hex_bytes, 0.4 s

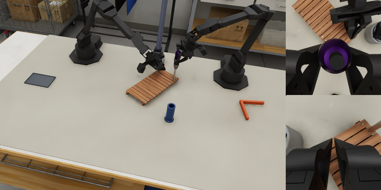R 162 844 1128, 62 76 20, 31 -1 -95, 4. L 217 729 1053, -43 90 -2, -5 0 100, 29. Camera 887, 3 69 73, 100 -4 0

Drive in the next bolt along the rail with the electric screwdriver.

7BF7E584280E7ED806F017FE80280C8047F98039E7
